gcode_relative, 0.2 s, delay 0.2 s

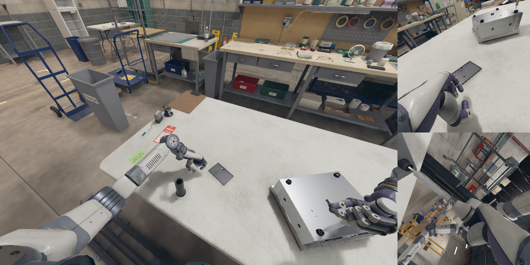R 318 -323 1056, 10 99 -6, -99 9 -12, 0, tips 16 41 123, 17 49 125, 6 41 75, -10 39 73, -22 38 71. L 527 77 801, -32 -18 -93, -50 87 0, 11, tips 17 -29 106, 17 -66 108, 7 -44 74, -10 -41 65, -21 -39 60. Base. Camera 131 12 1466, 71 11 -70, 15 -99 0

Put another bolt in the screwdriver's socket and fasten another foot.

T1 G91 G1 X-0.1 Y0.9 Z-2.2
T2 G91 G1 X0.0 Y0.0 Z0.0 A0.0 B0.0 C0.0 S11.2
